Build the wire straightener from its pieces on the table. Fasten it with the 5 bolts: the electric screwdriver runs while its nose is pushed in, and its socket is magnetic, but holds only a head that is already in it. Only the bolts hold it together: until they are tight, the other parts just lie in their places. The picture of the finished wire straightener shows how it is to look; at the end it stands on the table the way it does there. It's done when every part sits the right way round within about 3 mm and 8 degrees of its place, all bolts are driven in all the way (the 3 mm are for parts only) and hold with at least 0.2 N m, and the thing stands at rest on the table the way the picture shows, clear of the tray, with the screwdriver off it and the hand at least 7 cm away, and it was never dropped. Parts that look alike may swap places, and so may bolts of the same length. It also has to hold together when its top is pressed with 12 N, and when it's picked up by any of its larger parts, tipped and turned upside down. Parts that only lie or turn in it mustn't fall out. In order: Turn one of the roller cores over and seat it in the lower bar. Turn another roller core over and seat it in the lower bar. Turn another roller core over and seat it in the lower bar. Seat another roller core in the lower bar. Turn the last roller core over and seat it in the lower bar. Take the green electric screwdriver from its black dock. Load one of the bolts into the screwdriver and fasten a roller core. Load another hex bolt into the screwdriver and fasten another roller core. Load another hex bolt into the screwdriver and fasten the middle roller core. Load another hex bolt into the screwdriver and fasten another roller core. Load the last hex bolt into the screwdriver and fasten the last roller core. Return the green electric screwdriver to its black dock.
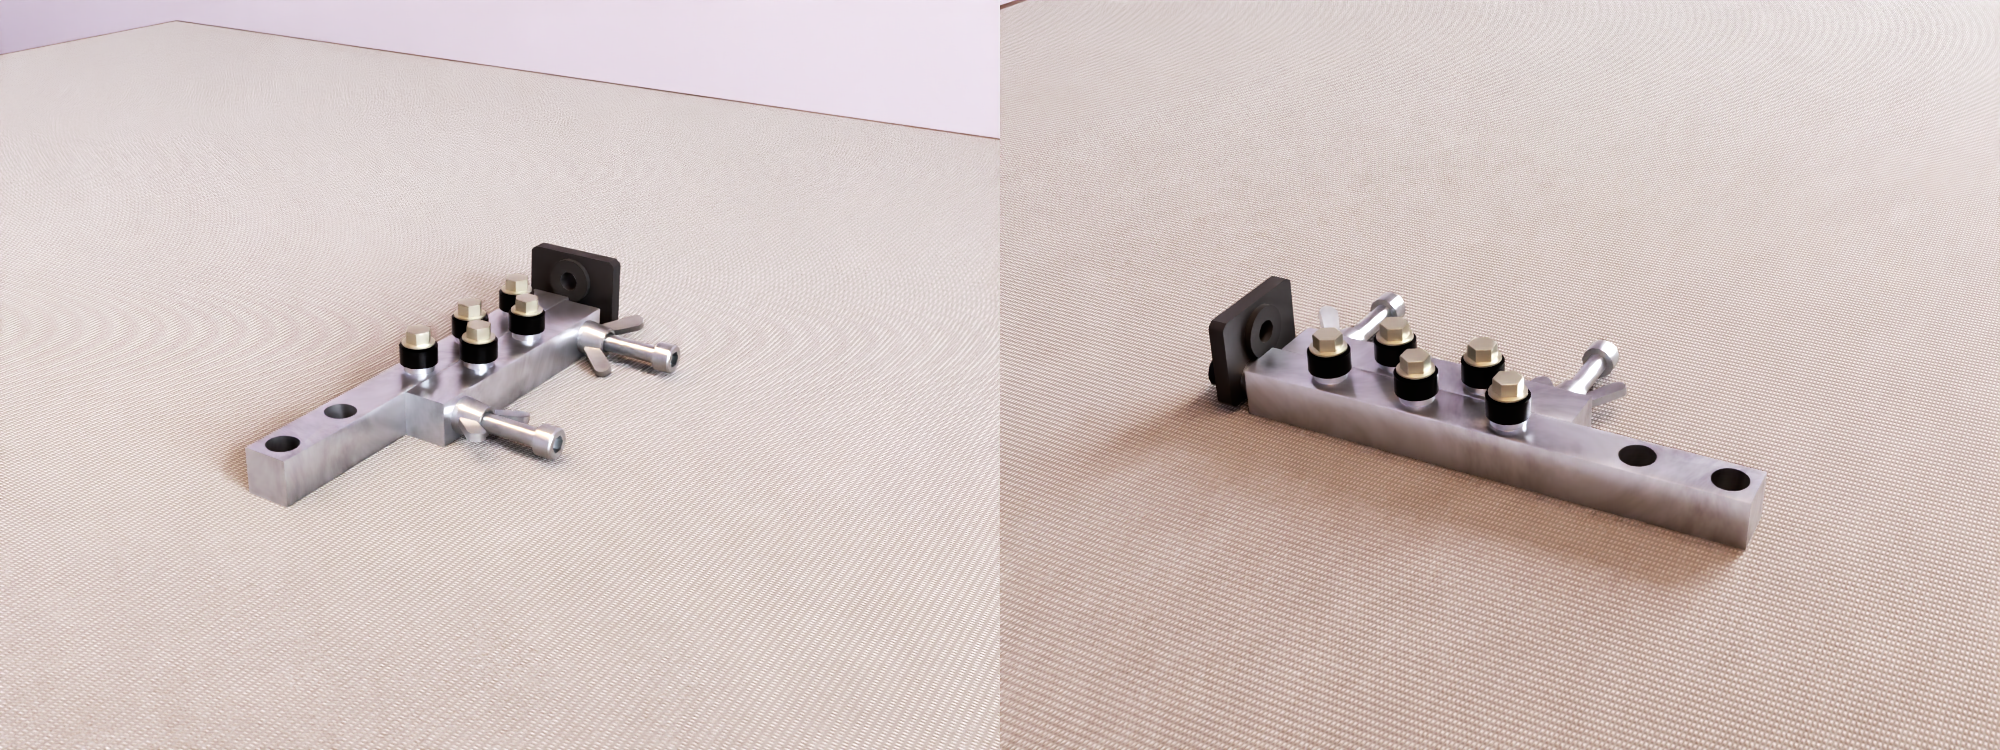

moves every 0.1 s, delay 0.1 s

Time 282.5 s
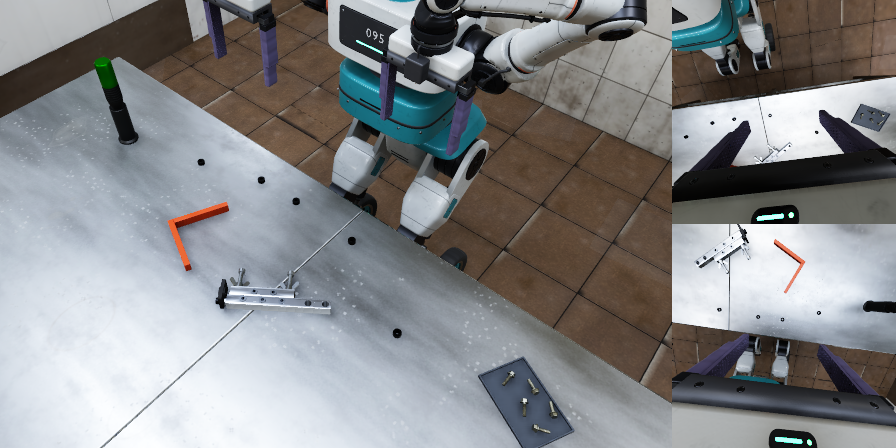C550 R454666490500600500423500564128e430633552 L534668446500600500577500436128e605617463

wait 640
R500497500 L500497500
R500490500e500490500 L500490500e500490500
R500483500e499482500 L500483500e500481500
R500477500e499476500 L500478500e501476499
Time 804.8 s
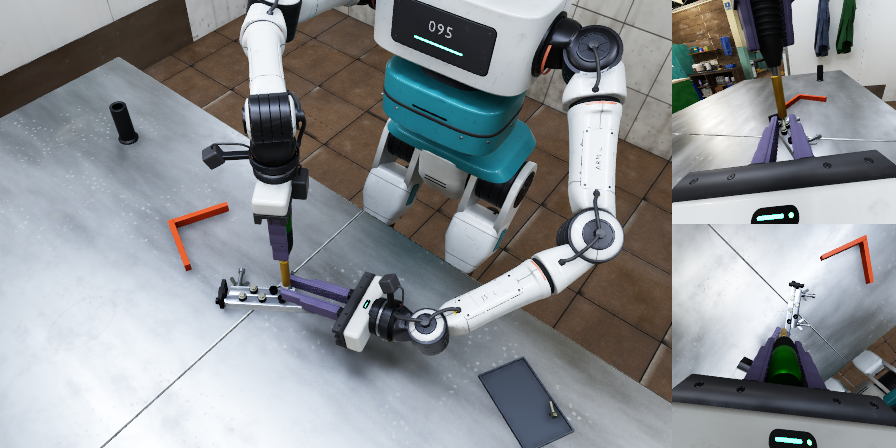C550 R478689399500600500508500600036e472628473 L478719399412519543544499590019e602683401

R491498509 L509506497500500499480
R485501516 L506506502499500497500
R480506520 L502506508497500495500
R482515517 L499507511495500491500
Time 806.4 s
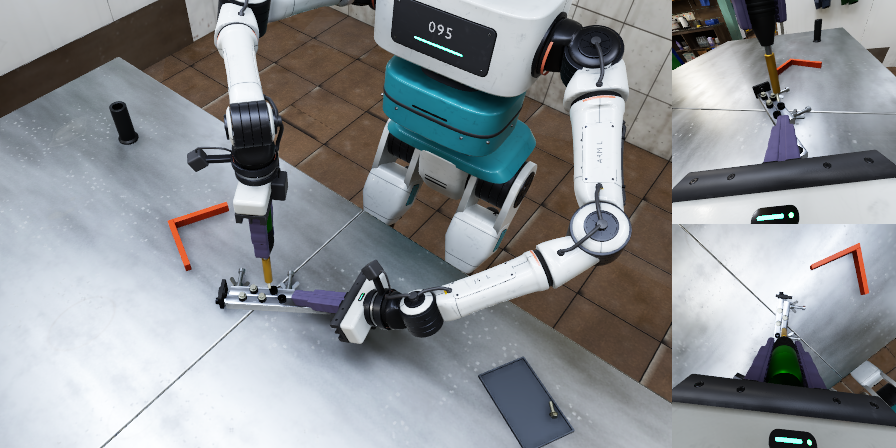C550 R468700408499600500508500600036e458631483 L480734404420546539544500590000e601675397

hold
hold
hold
hold
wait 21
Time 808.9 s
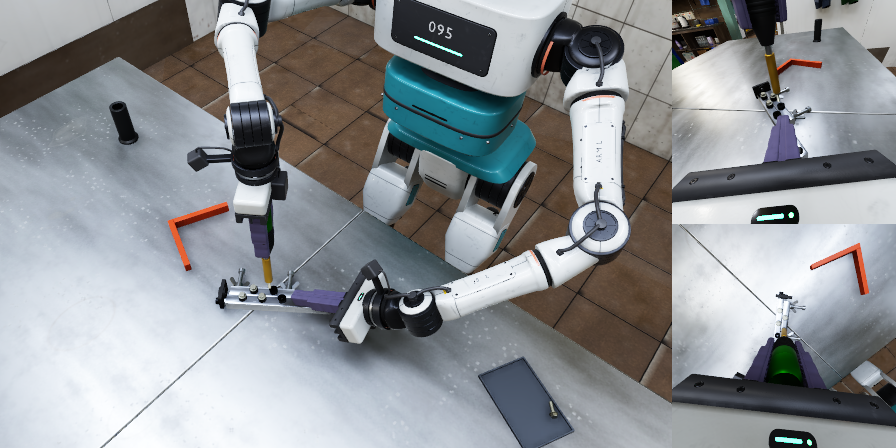C550 R468700408499600500508500600036e458631483 L480734404420546539544500590000e601675397

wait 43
R501499500
R503501500
R505502500
R504502500
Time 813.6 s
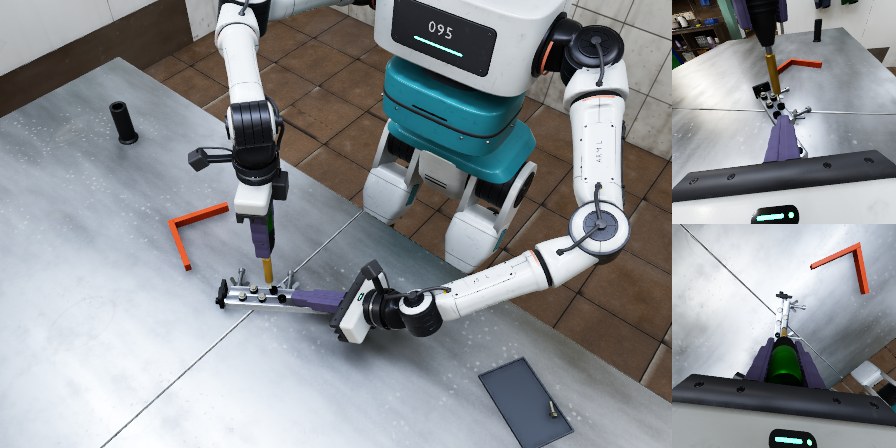C550 R469700408499600500508500600036e458632483 L480734404420546539544500590000e601675397

R501501500
hold
hold
hold
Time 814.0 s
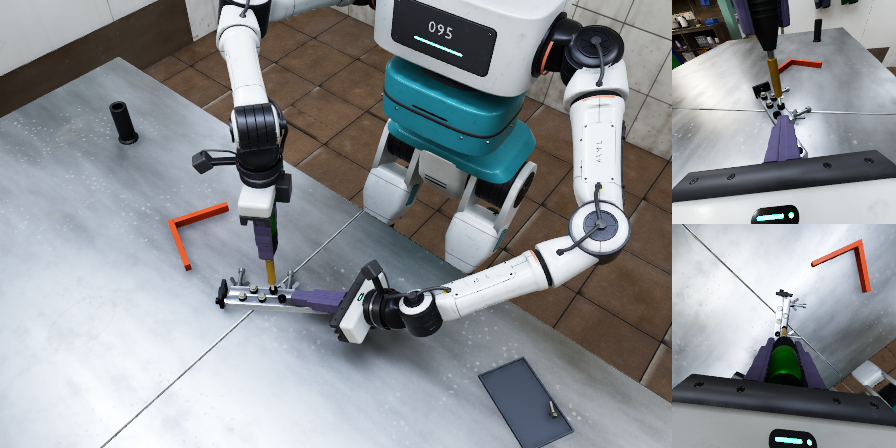C550 R470701408499600500508500600036e458632482 L480734404420546539544500590000e601675397

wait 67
R501500501
R501501501
R500503501
R499504500
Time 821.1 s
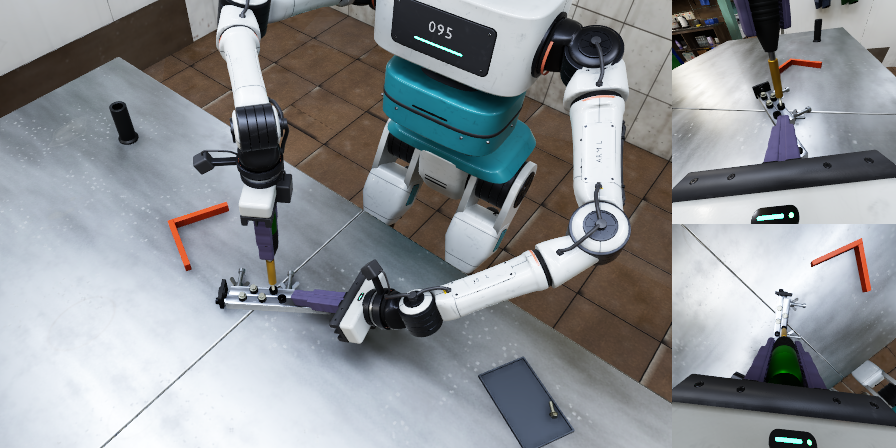C550 R470701408499600500508500600036e458632483 L480734404420546539544500590000e601675397

R500504500
R500504499
R500504499
R500504500
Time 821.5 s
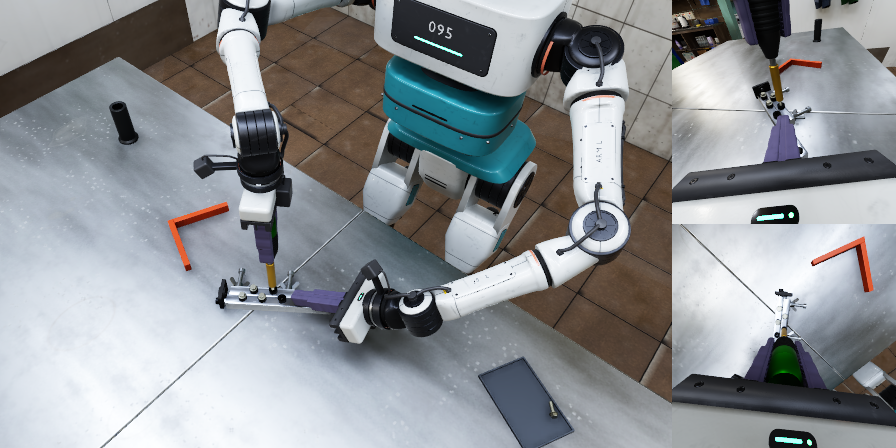C550 R470704408499600500508500600036e458633482 L480734404420546539544500590000e601675397

R500503500
R500503500
R500499500 L500500500500500500500
hold
hold
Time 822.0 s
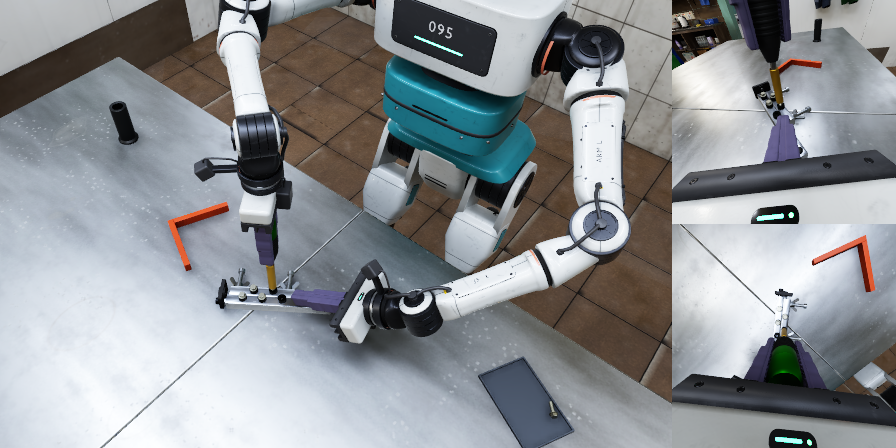C550 R470705408499600500508500600036e458634482 L480734404420546539544500590000e601675397

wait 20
R500500500 L500501500
R500502499 L500503500
R500504499 L500505500
R500506499 L500508500
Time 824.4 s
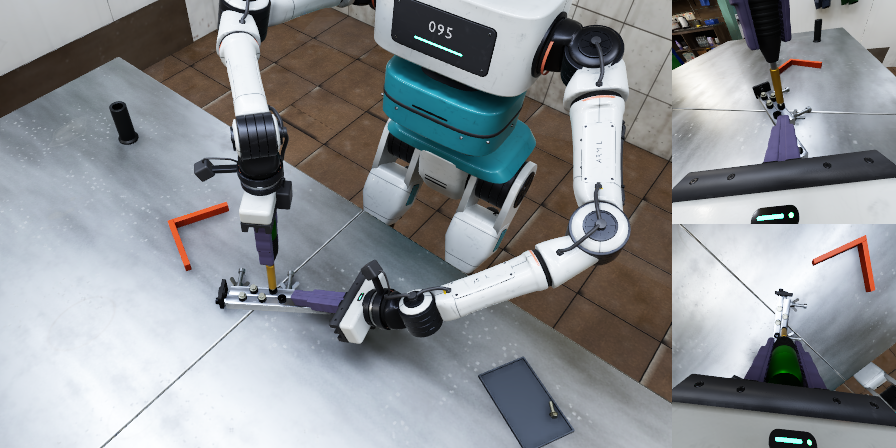C550 R470705408499600500508500600036e458634482 L480734404420546539544500590000e601675397

R500508500 L501511500
hold
R500507499
hold
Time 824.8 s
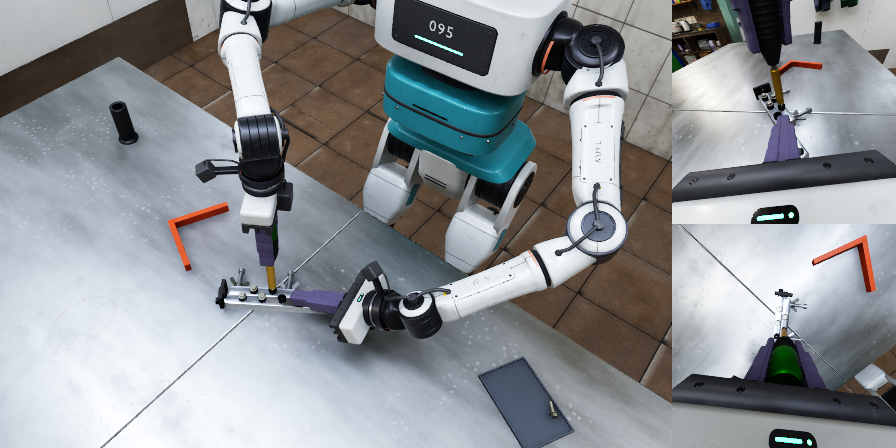C550 R470706408498600500508500600036e458635482 L480734404420544540544500590000e600676398

R500507500
hold
R499507501
R499507500
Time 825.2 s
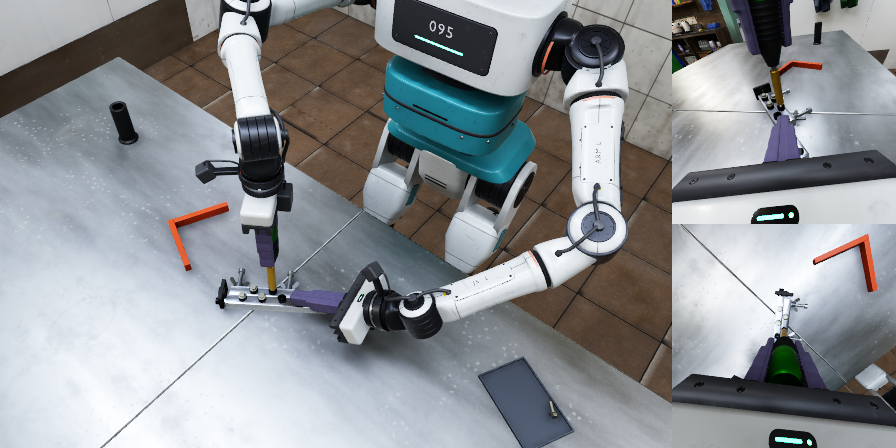C550 R470706408498600499508501600036e458635482 L480734404419544540544500590000e600676398

hold
R499507500
R499508500
R499508500
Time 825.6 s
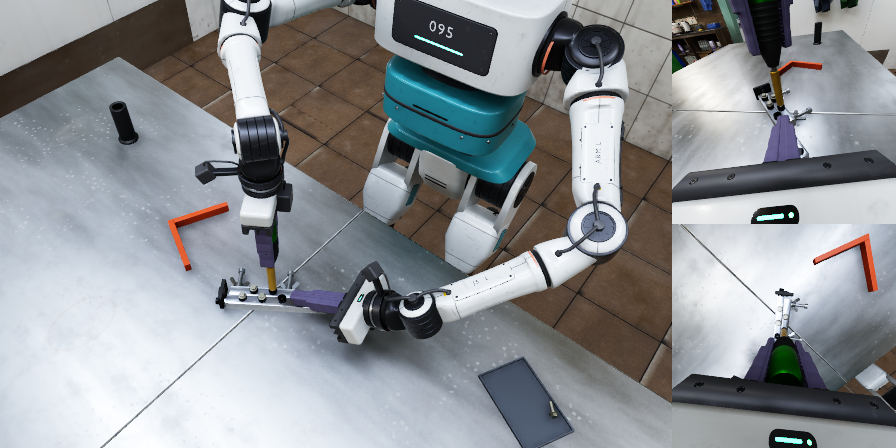C550 R470707408499600499508501600036e458635482 L480734404419544540544500590000e600676398

hold
R499508501
R499509501
hold
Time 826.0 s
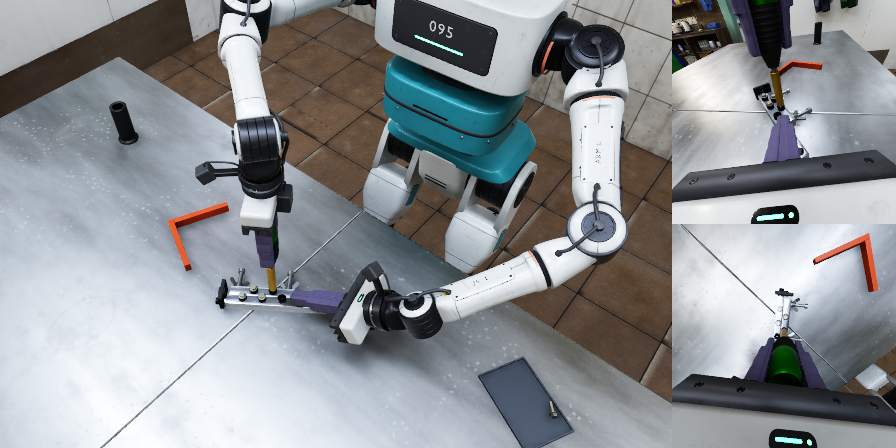C550 R470707408498600499508501600036e458635482 L480734404419544540544500590000e600676398

R499509500
hold
R499509500
R499510501
